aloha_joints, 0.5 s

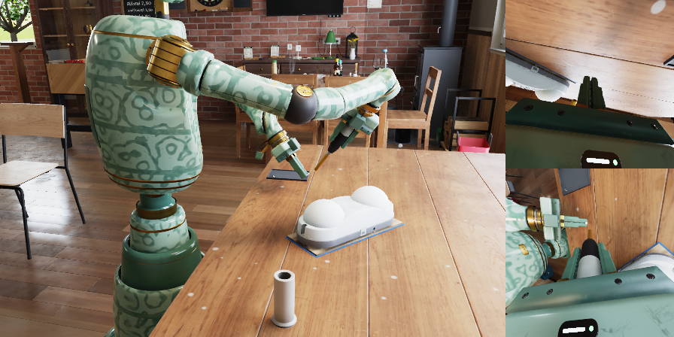R joints 73 24 -54 55 143 -136 16, 540 -174 203, -37 44 -82, 79 -32 -52, 30. L joints 68 15 -99 97 42 -60 -100, 469 -76 72, 46 -46 -76, 64 76 -7, 2. Torso joints 335. Base. Camera -41 -1303 542, 25 91 -32, 96 -27 -2
[1.195, 0.268, -1.725, 1.692, 0.737, -1.048, -1.751, 0.02, 1.281, 0.424, -0.935, 0.963, 2.491, -2.368, 0.282, 0.27, 0.335, 0.000, 0.000, 0.000]

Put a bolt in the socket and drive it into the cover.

[1.229, 0.238, -1.784, 1.639, 0.706, -0.909, -1.925, 0.00, 1.273, 0.426, -0.934, 0.974, 2.486, -2.360, 0.283, 0.00, 0.335, 0.000, 0.000, 0.001]
